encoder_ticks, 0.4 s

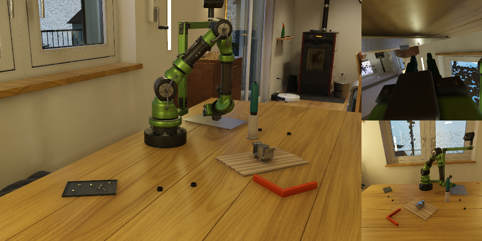R joints -34 38 10 139 68 73 -17, 51 326 815, -62 69 -38, -74 -67 -1, 28. Camera 716 -1305 1244, -43 87 -26, 90 45 1
1664,2481,2162,3633,2820,2874,1852,28

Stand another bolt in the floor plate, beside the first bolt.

1738,2291,2093,3640,2525,2918,1988,28
